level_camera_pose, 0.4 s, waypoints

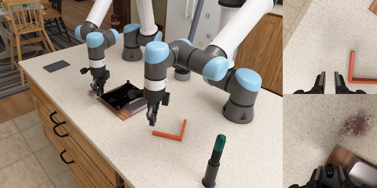R -203 684 1024, 0 100 0, 33 0 94, 28. L 50 593 699, 0 100 0, 26 0 97, 17. Camera 761, 1 57 82, 100 -1 0
R449671506500600500533500594028 L512648425500600500526500597017

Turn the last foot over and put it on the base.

R448664507 L514650441500600500498500600017
